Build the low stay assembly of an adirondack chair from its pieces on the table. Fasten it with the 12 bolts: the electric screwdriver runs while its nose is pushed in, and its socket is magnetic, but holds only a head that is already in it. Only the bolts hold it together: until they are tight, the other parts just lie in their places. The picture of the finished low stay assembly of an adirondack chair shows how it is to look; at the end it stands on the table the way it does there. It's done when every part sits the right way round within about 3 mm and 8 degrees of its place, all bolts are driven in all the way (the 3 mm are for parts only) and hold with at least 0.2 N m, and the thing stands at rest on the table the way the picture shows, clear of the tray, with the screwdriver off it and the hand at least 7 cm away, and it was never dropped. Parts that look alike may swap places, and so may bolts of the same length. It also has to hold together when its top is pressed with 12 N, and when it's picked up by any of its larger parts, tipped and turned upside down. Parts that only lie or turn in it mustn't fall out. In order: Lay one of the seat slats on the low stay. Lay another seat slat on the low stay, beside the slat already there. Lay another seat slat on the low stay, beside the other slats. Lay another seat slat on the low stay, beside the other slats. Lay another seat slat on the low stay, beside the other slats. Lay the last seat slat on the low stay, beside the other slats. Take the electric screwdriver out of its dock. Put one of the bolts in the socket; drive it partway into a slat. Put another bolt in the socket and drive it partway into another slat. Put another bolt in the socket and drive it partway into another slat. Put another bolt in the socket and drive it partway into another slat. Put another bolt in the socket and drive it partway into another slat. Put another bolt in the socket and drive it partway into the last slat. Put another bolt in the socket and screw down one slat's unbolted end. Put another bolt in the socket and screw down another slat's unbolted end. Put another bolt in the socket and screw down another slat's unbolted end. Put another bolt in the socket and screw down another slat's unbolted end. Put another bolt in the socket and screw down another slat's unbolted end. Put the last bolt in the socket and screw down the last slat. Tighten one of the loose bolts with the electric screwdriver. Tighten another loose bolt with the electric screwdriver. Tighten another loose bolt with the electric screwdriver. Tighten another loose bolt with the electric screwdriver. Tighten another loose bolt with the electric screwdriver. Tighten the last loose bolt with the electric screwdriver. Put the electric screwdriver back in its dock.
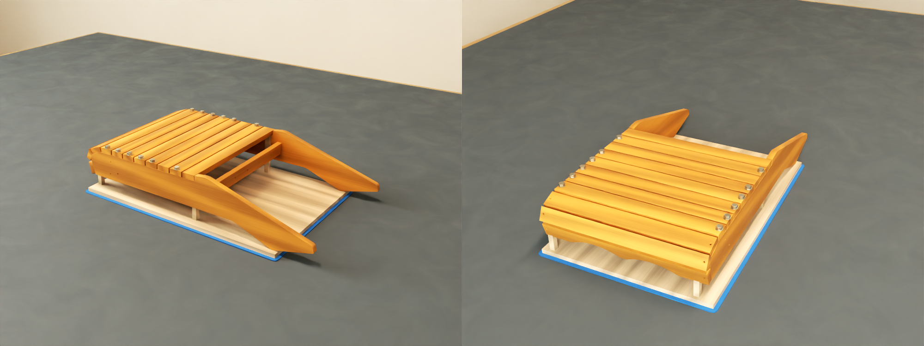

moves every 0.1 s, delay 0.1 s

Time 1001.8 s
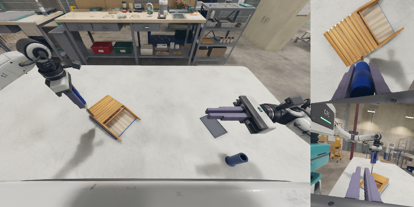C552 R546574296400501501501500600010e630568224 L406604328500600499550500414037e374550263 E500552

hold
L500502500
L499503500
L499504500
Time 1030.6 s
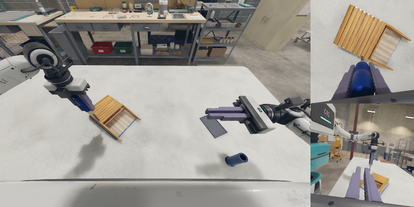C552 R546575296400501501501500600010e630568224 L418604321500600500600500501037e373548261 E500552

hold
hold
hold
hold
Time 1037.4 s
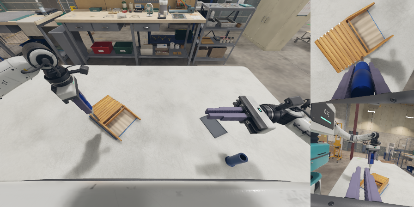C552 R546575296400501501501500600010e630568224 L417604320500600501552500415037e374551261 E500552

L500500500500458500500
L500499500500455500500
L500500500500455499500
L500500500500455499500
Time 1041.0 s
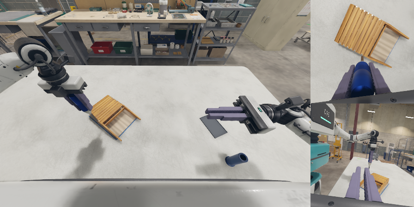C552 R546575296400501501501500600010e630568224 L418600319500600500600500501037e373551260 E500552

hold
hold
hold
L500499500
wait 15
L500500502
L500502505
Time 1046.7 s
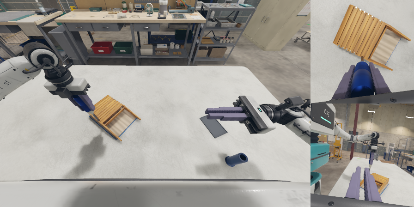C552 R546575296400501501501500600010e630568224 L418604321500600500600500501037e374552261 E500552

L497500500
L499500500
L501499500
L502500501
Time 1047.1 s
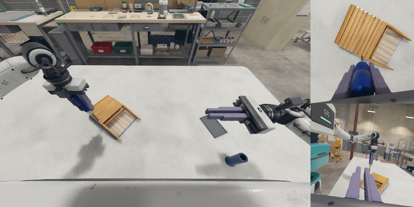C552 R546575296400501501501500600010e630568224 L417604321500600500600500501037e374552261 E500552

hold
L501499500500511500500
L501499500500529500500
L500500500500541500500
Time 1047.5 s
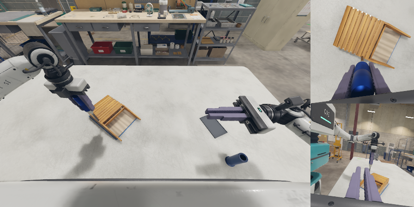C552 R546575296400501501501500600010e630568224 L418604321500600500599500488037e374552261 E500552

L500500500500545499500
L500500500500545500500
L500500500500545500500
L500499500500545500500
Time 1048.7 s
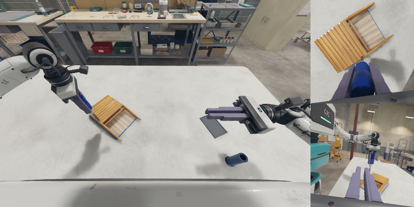C552 R546575296400501501501500600010e630568224 L417604321500600500550500414037e374551261 E500552

Le502507500
hold
hold
hold
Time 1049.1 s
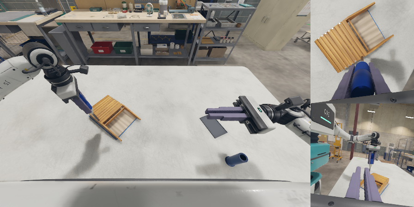C552 R546575296400501501501500600010e630568224 L417604321500600500550500414037e374552261 E500552

hold
hold
hold
hold
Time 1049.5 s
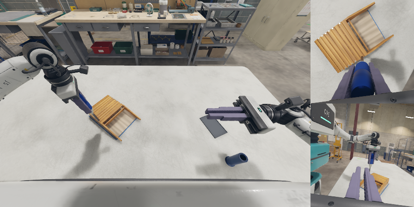C552 R546575296400501501501500600010e630568224 L417604321500600500550500414037e374552261 E500552

hold
hold
hold
hold
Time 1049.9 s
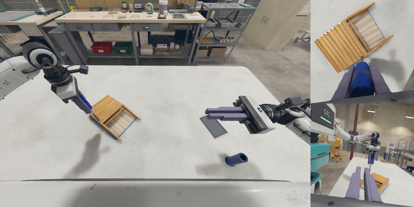C552 R546575296400501501501500600010e630568224 L417604321500600500550500414037e374552261 E500552

hold
L500500501
L501499502
L501499503
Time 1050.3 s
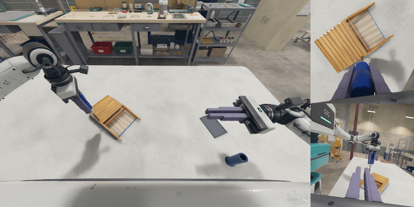C552 R546575296400501501501500600010e630568224 L417604321500600500550500414037e374552261 E500552

hold
L500500498
L500500495
L500500494
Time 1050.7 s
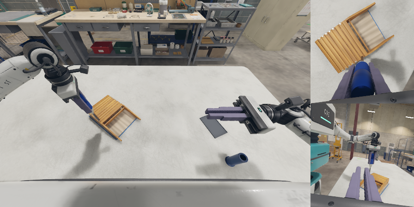C552 R546575296400501501501500600010e630568224 L417604321500600500550500414037e374552261 E500552

hold
L500499501
L500500505
L500500506
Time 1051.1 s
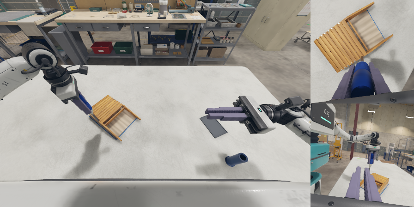C552 R546575296400501501501500600010e630568224 L417604320500600500550500414037e374552261 E500552

hold
L500499500
L501499497
L501500497
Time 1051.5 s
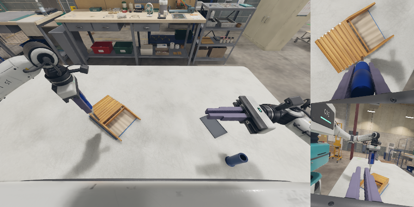C552 R546575296400501501501500600010e630568224 L417604321500600500550500414037e375552262 E500552

hold
L500499500500488500500
L500500500500469500500
L500500500500458500500
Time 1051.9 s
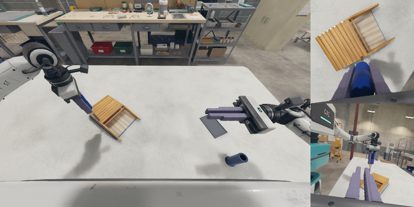C552 R546575296400501501501500600010e630568224 L417604321500600500562500422037e374552261 E500552

L500500499500455500500
L500500500500455500500
L500500500500455500500
L500499500500455500500
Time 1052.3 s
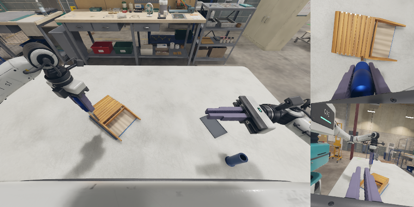C552 R546575296400501501501500600010e630568224 L418604321500600500598500479037e375554261 E500552

L500499500500472500500
L500500500500495500500
L500500500500507500500
L500500500500510500500
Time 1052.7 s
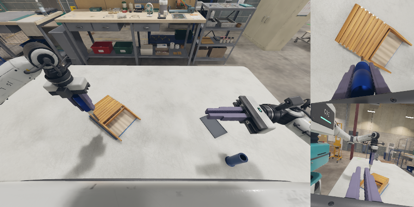C552 R546575296400501501501500600010e630568224 L418604321500600500600500509037e375555262 E500552

L500500500500507500500
hold
hold
hold
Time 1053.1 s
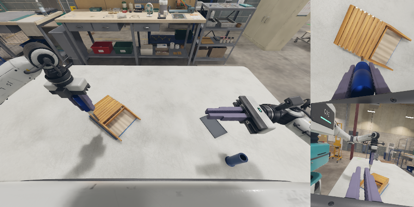C552 R546575296400501501501500600010e630568224 L418604321500600500600500501037e375554262 E500552

hold
hold
hold
hold
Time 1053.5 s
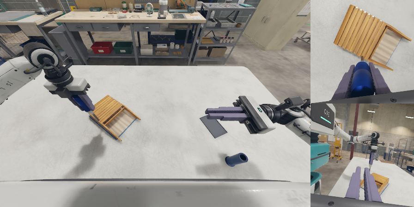C552 R546575296400501501501500600010e630568224 L418604321500600500600500501037e375554262 E500552

hold
hold
hold
hold
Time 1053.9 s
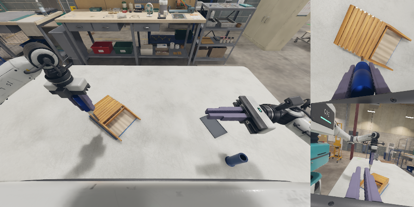C552 R546575296400501501501500600010e630568224 L418604321500600500600500501037e375554262 E500552

hold
hold
hold
hold
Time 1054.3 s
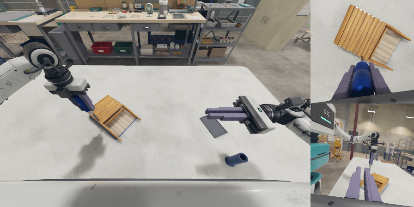C552 R546575296400501501501500600010e630568224 L418604321500600500600500501037e375554261 E500552

hold
L500499500
L500496500
L500493499
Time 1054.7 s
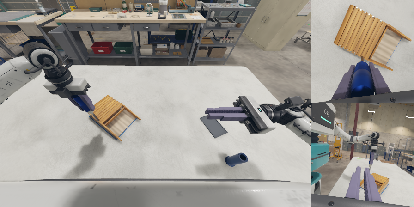C552 R546575296400501501501500600010e630568224 L418604321500600500600500501037e375554261 E500552

L500491498e497492499
L500491496
L500492495
L499494496
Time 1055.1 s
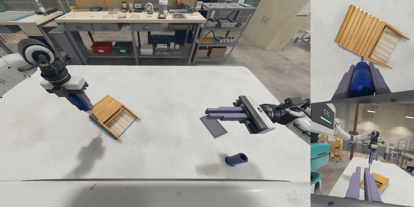C552 R546575296400501501501500600010e630568224 L418601320500600500600500501037e374552261 E500552

L500496498
hold
L500498499
hold
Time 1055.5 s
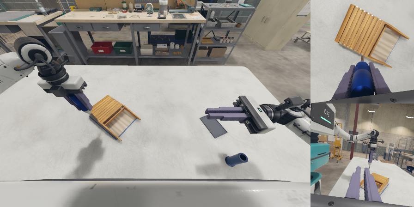C552 R546575296400501501501500600010e630568224 L418600319500600500600500501037e374552260 E500552

hold
L501499500
hold
hold
hold
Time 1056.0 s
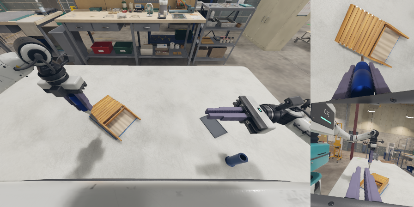C552 R546575296400501501501500600010e630568224 L418600319500600500600500501037e374552260 E500552

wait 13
L500500501
L500502504
L501504506
L501505505
L500505503
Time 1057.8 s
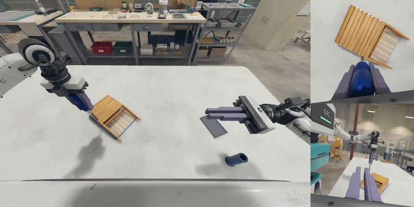C552 R546575296400501501501500600010e630568224 L418602321500600500600500501037e374552261 E500552

L500504501
L500503500
hold
L500500500
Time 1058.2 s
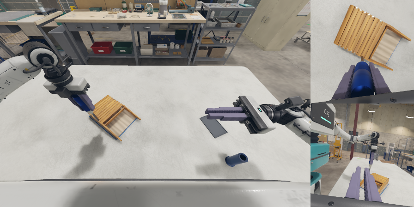C552 R546575296400501501501500600010e630568224 L418604321500600500600500501037e375553261 E500552

L500500500
L500500500
hold
hold
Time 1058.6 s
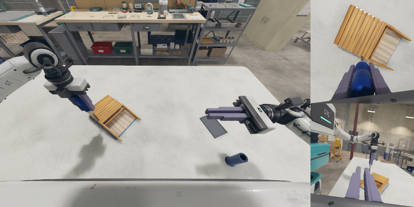C552 R546575296400501501501500600010e630568224 L418604321500600500600500501037e375553261 E500552

hold
hold
hold
hold
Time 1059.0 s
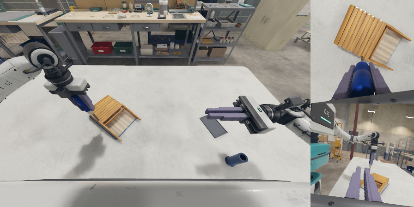C552 R546575296400501501501500600010e630568224 L418604321500600500600500501037e375553261 E500552

hold
hold
hold
hold
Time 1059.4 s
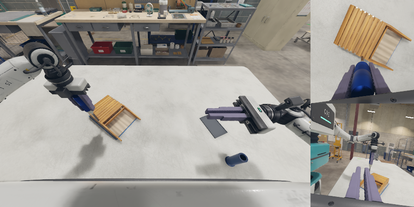C552 R546575296400501501501500600010e630568224 L418604321500600500600500501037e375553261 E500552

hold
hold
hold
hold
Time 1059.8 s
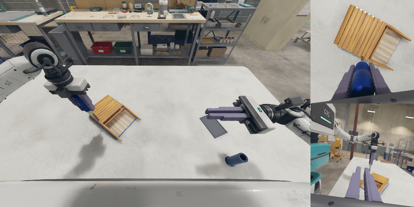C552 R546575296400501501501500600010e630568224 L418604321500600500600500501037e375553261 E500552

hold
hold
L501500499
L502500498
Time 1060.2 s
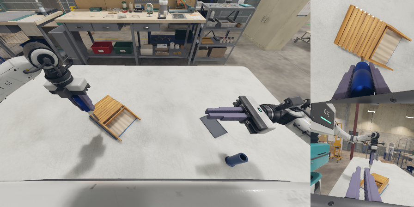C552 R546575296400501501501500600010e630568224 L418604321500600500600500501037e375553261 E500552

L502500498
hold
L499500500
L497500501
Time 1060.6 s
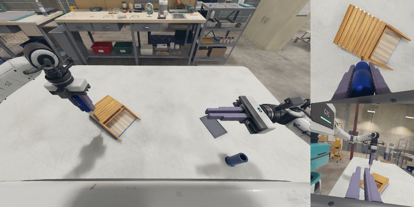C552 R546575296400501501501500600010e630568224 L418604321500600501600500501037e374553261 E500552

L496499502
hold
L500499501
L503500501
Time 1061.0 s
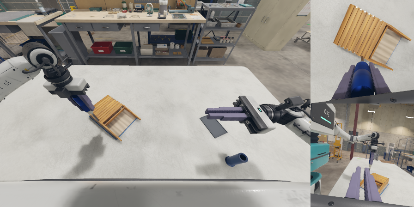C552 R546575296400501501501500600010e630568224 L417604321501600500600499501037e374553261 E500552

L504499501
hold
L501500501
L499500500
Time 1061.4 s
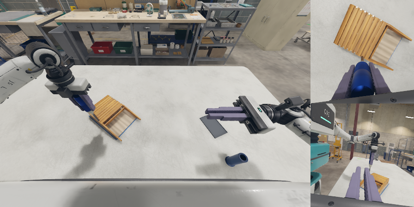C552 R546575296400501501501500600010e630568224 L418604321499600500600501501037e375553262 E500552

L498500500
hold
L500500500501509499500
L500499500501527500500
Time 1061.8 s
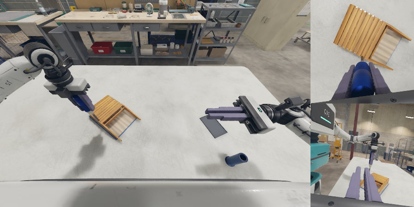C552 R546575296400501501501500600010e630568224 L418604321500600500600500499037e375553262 E500552

L500500500500541500500
L500500501500545500500
L500500500500545499500
L500499500501545499500
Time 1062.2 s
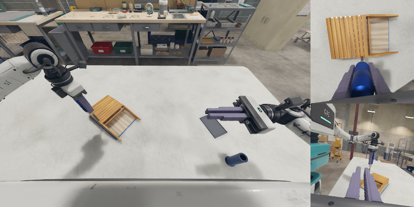C552 R546575296400501501501500600010e630568224 L417604321500600500581500442037e374552261 E500552

L501499500501545499500
L501499501500532500500
L501499501500509500500
L501500500500494499500
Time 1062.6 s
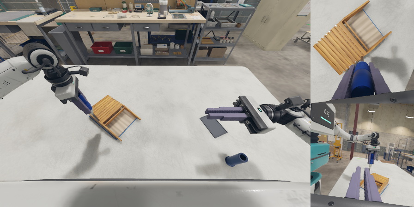C552 R546575296400501501501500600010e630568224 L417604320500600500540500408037e374551261 E500552

L501500500501491499500
L501499500501493499500
hold
L501499501500499499500
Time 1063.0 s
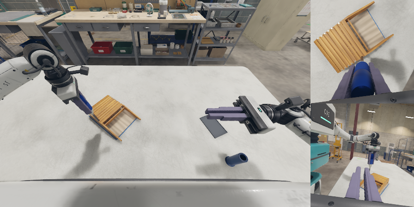C552 R546575296400501501501500600010e630568224 L417605320500600500550500413037e374552261 E500552

hold
L501499500
hold
hold
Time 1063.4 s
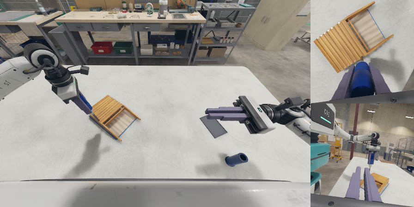C552 R546575296400501501501500600010e630568224 L417605320500600500550500414037e374552261 E500552

hold
hold
hold
hold
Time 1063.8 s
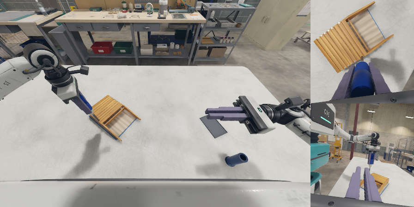C552 R546575296400501501501500600010e630568224 L417605320500600500550500414037e374552261 E500552

hold
hold
hold
hold
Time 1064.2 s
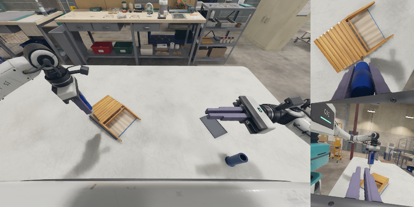C552 R546575296400501501501500600010e630568224 L417605320500600500550500414037e374552261 E500552

hold
hold
hold
L500501500
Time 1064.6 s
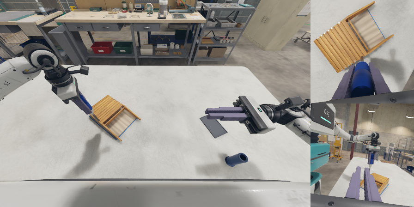C552 R546575296400501501501500600010e630568224 L417605320500600500550500414037e374552261 E500552

L499502500
L499504500
L500505500
L500505500
